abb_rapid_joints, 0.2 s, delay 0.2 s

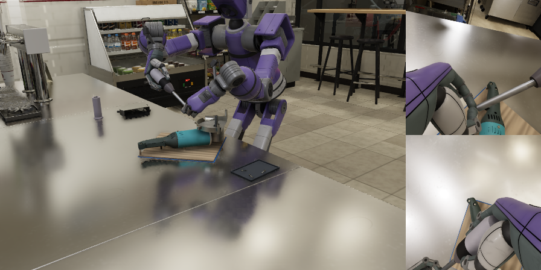R joints 107 18 -55 78 69 -91 130, 627 28 273, 9 83 -55, 36 -54 -76, 29, tips 15 24 124, 24 67 125, 6 68 125, -10 43 55. L joints 80 14 4 67 51 -97 15, 632 159 180, -29 -67 -68, -96 17 23, 0, tips 17 -39 106, 19 -51 108, 7 -45 63, -10 -43 56. Torso joints 384. Base. Camera 1621 1036 572, -72 -60 -34, -63 78 -2
T_ROB_R: MoveAbsJ [107.0,17.9,-55.0,78.2,68.8,-91.0,130.3], vmax, fine, tool0;
T_ROB_R: g_MoveTo 28.8;
T_ROB_R: Set_thumb [15.3,24.1,124.3];
T_ROB_R: Set_index [24.4,67.4,125.5];
T_ROB_R: Set_middle [5.9,68.3,125.0];
T_ROB_R: Set_ring [-10.0,43.2,55.2];
T_ROB_L: MoveAbsJ [80.0,13.9,3.6,67.3,50.7,-97.3,15.0], vmax, fine, tool0;
T_ROB_L: g_MoveTo 0.0;
T_ROB_L: Set_thumb [17.3,-39.2,106.3];
T_ROB_L: Set_index [19.4,-51.5,107.7];
T_ROB_L: Set_middle [6.7,-44.6,62.9];
T_ROB_L: Set_ring [-9.9,-43.0,55.5];
Set_torso [383.9];
Set_base [0.0,0.0,0.0];

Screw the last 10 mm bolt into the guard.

T_ROB_R: MoveAbsJ [107.0,17.7,-55.1,78.2,68.8,-90.9,130.4], vmax, fine, tool0;
T_ROB_R: g_MoveTo 14.0;
T_ROB_R: Set_thumb [18.3,52.0,115.3];
T_ROB_R: Set_index [21.3,51.6,120.5];
T_ROB_R: Set_middle [5.5,53.6,119.7];
T_ROB_L: MoveAbsJ [80.0,13.8,3.5,67.6,50.8,-97.3,15.2], vmax, fine, tool0;
T_ROB_L: Set_thumb [17.2,-34.6,106.2];
T_ROB_L: Set_index [18.7,-56.6,107.7];
T_ROB_L: Set_middle [6.7,-43.9,63.6];
T_ROB_L: Set_ring [-9.9,-42.8,55.9];
